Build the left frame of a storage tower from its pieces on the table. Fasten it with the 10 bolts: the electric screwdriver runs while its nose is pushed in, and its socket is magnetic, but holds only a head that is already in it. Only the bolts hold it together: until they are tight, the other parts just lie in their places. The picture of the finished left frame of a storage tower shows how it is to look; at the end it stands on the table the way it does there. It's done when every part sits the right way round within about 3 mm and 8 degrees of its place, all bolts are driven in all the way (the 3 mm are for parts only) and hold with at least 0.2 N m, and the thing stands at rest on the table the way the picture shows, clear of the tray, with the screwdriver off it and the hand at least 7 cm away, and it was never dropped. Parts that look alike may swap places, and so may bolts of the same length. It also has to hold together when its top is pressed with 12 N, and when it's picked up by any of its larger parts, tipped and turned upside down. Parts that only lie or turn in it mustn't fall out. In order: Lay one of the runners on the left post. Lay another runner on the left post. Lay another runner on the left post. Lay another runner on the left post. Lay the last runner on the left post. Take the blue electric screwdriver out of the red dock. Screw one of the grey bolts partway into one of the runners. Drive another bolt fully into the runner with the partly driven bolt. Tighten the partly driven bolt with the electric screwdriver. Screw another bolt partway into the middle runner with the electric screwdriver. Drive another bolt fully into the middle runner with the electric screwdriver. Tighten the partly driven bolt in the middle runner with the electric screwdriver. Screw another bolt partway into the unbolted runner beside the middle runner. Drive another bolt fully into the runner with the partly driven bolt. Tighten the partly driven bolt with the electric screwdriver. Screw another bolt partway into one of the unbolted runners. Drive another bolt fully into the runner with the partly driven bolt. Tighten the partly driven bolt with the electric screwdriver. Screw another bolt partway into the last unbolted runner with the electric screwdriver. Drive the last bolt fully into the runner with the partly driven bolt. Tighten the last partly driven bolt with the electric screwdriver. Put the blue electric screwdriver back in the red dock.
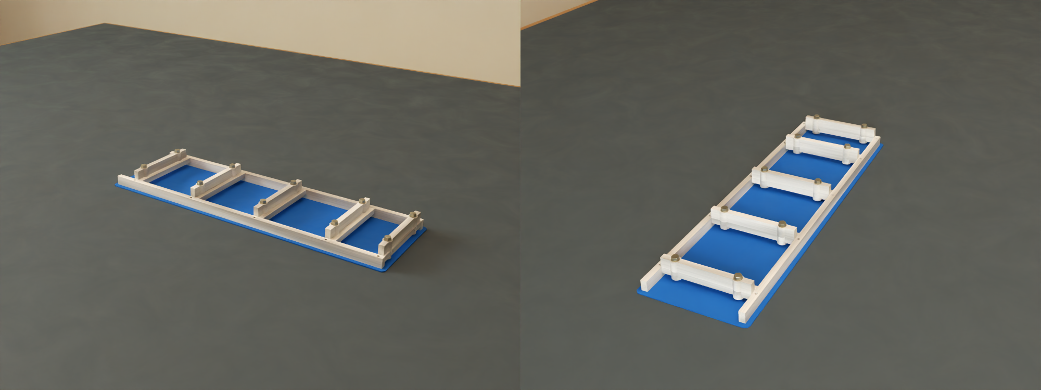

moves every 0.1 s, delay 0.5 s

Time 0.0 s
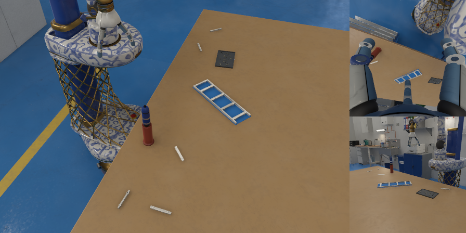C544 R438677540500600500548499588142t500418647i571541647m429541647e411593614

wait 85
B501496501
B504489502
B507479504
B510470507
B513461509
B516453510
B518446512
B520440513
B522436514
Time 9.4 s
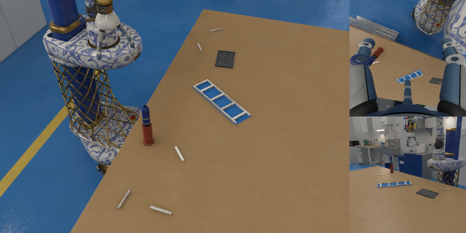C544 R438677534500600500548500588142t500418647i571541647m429541647e410593609

B523433514
B523432515
B523433515
B523435514
B521438513
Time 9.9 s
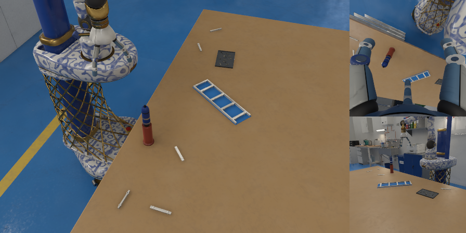C544 R437677508500600500544500590142t500418647i571541647m429541647e406593584

B519442513
B517448512
B515456510
B512465507
B509473505
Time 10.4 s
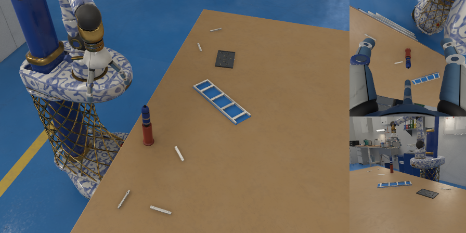C544 R437677474500600500539499592142t500418647i571541647m429541647e403593548

B506482504
hold
hold
hold
hold
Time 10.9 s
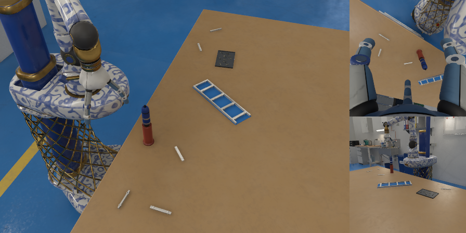C544 R439677451500600501536499593142t500418647i571541647m429541647e401593522

hold
hold
hold
hold
hold
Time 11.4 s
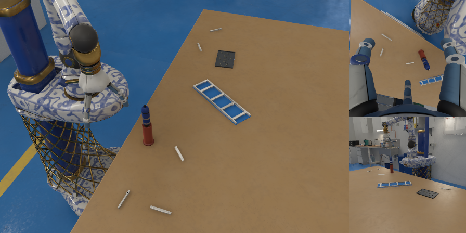C544 R439677448500600500535500594142t500418647i571541647m429541647e401593517

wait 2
Rt500502500i498499500m502499500
R501505497500501500500t500508500i493496500m507496500
R501511494500502499500t500512500i490494500m510494500
R502521489499506498500t500511500i491495500m509495500
R503529484499509497500t500508500i491495500m509495500
R503538479499514496500t500506500i491495500m509495500
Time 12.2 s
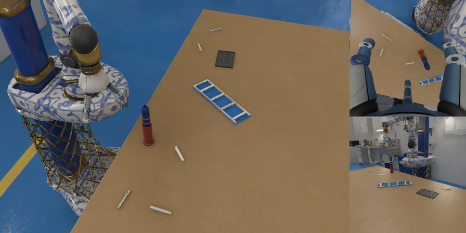C544 R439677448500600500535499594142t500418647i571541647m429541647e401593517

R503544476498517495500t500505500i491495500m509495500
R502547476498520494500t500505500i491495500m509495500
R502547477498520493500t500507500i491495500m509495500
R502547476498521493500t500508500i491495500m509494500
R503548475499521493500t500508500i490494499m510494499
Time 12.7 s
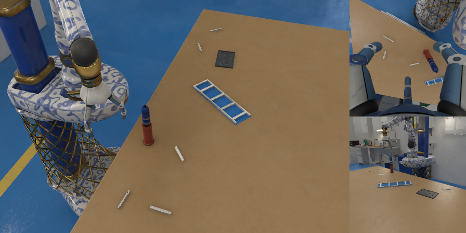C544 R440687442503600500544499590115t500434647i557533647m443533647e410594514

R504549475500520492500t500508499i490494494m510494494
R505550476500520492500t500508500i490494490m511494490e520526460
R505549476500520492500t500508500i489494488m511494488
R505547475500520492500t500511494i495497494m504498494
R505544472501520492500t500512489i497498495m503498495
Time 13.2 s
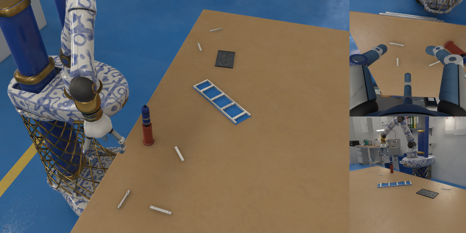C544 R441711430513599495573494569087t500444647i543525647m457525647e430601501

R507540470501520491500t500512488i497498498m502499498e504533463
R507533470501518492500t500510494i498499498
R506525472501515493500t500508499i489494494m511494494
R505516477501511495500t500513496i480489487m520488487
R504510483501508496500t500517490i477486483m524486482
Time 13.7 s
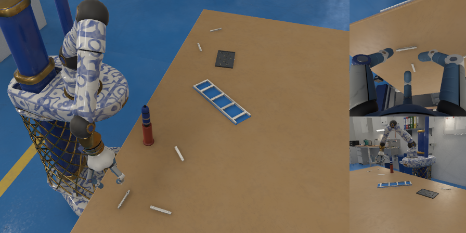C544 R444736417523597491590482539054t500460643i528516635m472516635e440615480

R502504491t500493499i509505505m491505505
Rt500489502
hold
hold
hold
